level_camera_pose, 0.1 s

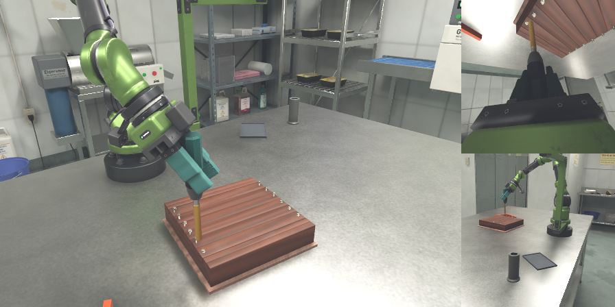R -44 243 451, 60 79 -12, 20 0 98, 33. Camera 432, -1 41 91, 100 2 0
R489561363560579488520500598033

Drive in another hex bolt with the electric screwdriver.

R487560365561578488520500598000
